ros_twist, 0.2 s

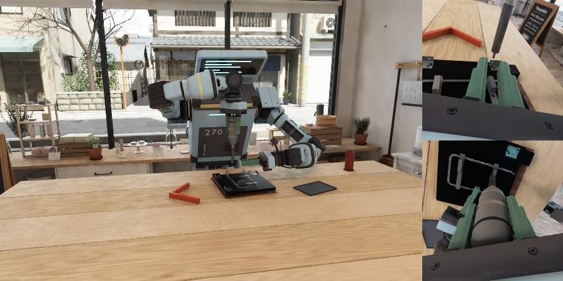R 447 -24 996, 0 0 -100, -82 -57 0, 37. L 459 22 858, -17 -98 -12, -99 17 0, 15. Base. Camera 1572 -287 1201, -97 15 -21, 15 99 -1

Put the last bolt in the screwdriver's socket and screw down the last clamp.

right_twist: {linear: {x: -0.038, y: 0.105, z: -0.089}, angular: {x: 0.00, y: 0.00, z: 0.00}}
right_gripper: {position: 0.027}
left_twist: {linear: {x: -0.023, y: 0.184, z: 0.006}, angular: {x: 1.12, y: -0.17, z: -0.03}}
left_gripper: {position: 0.015}
cmd_vel: {linear: {x: 0.000, y: 0.000}, angular: {z: 0.00}}
